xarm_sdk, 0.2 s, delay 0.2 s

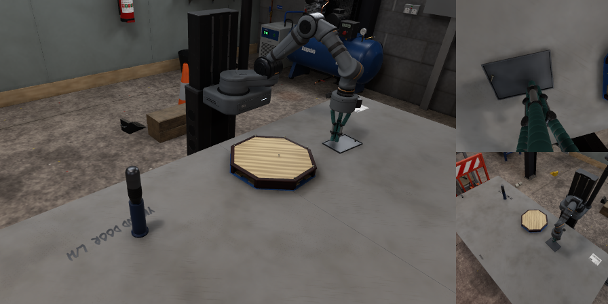R 533 159 22, 0 0 -100, 43 -90 0, 5. Base. Camera 1183 -1043 715, -63 58 -52, 66 75 4
arm.set_servo_cartesian([533.2, 158.8, 22.1, 179.9, 0.1, 25.2])
arm.set_gripper_position(34)
base.move(0.0, 0.0, 0.0)

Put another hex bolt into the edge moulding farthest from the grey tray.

arm.set_servo_cartesian([533.1, 159.1, 14.8, 179.9, 0.1, 23.9])
arm.set_gripper_position(1)
